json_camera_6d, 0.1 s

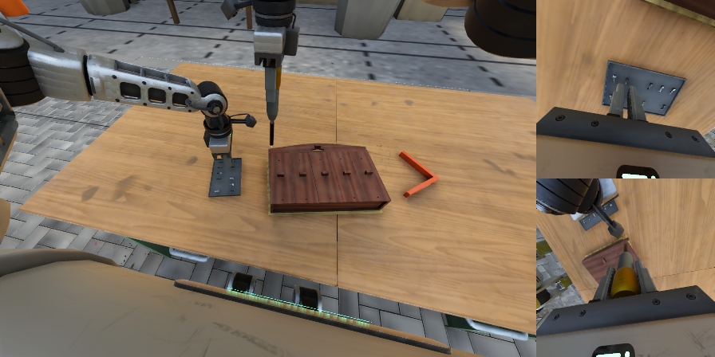R 10 -199 404, 0 57 82, 19 -80 56, 34. L -126 -56 571, 1 58 82, 6 81 -58, 8. Base. Head 11 55. Camera 1231, 0 -58 -82
{"right": {"position": [0.010, -0.199, 0.404], "rotation": [-0.981, -0.157, 0.112, 0.193, -0.804, 0.563], "gripper": 0.034}, "left": {"position": [-0.126, -0.056, 0.571], "rotation": [0.998, -0.054, 0.026, 0.060, 0.814, -0.578], "gripper": 0.008}, "base": [0.000, 0.000, 0.000], "head": [0.197, 0.956]}

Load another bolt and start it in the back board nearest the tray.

{"right": {"position": [0.010, -0.199, 0.403], "rotation": [-0.981, -0.158, 0.112, 0.193, -0.803, 0.564], "gripper": 0.025}, "left": {"position": [-0.126, -0.055, 0.572], "rotation": [0.998, -0.051, 0.033, 0.061, 0.815, -0.576], "gripper": 0.009}, "base": [0.000, 0.000, 0.000], "head": [0.196, 0.956]}
